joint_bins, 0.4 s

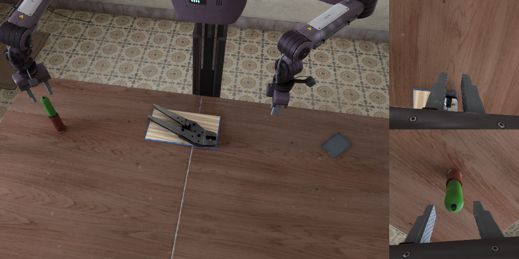R joints 111 67 -133 64 -72 17 41, 467 -581 225, 0 0 -100, 71 -70 0, 52. L joints 105 63 -110 113 -81 4 51, 429 287 257, 0 0 -100, 100 3 0, 20. Torso joints 810. Base. Camera 1205 103 1170, -58 -8 -81, -15 99 1

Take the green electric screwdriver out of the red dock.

77 125 159 117 149 122 129 121 128 128 128 128 128 128 128 45 128 128 128 128
